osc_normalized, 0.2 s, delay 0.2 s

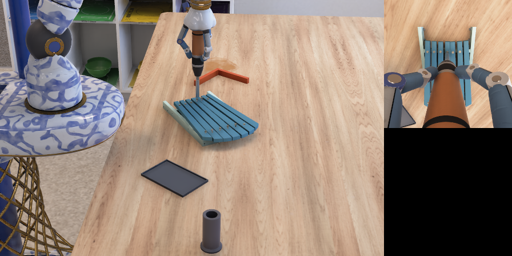R 416 273 189, -3 5 -100, 100 2 -3, 29, tips 0 -24 145, 20 8 145, -16 14 144. Base. Camera 531 -1468 903, -7 87 -48, 100 8 0

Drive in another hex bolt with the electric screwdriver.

[0.000, 0.000, -0.015, 0.000, 0.000, 0.000, 0.80, 0.000, 0.000, 0.000, 0.000, 0.000, 0.000, 0.000, 0.000, 0.000, 0.000, 0.000, 0.000]
